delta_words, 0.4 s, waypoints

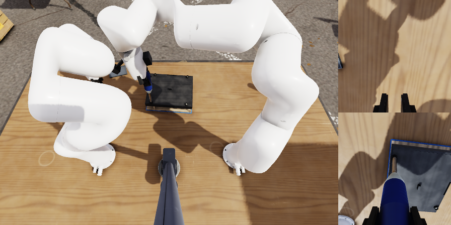R -97 518 428, 24 97 2, -4 -1 100, 36. L -365 636 517, 0 100 1, 10 1 -100, 15. Head 0 63. Camera 788, 0 89 45, 100 0 0

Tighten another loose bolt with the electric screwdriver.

R down 8 tipaway 0 close 36 L right 0 E499500
